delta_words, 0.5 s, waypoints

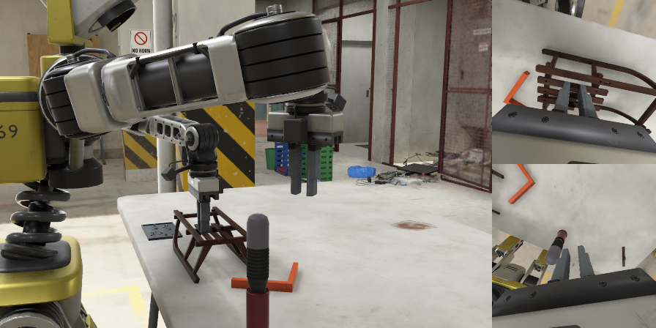R 93 174 832, 0 100 0, 86 0 -52, 17. L -100 342 1194, 0 100 0, -32 0 95, 17. Base. Camera 447, 0 16 99, 100 0 0

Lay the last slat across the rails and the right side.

R up 1 L down 3 near 1 close 17 B499500500
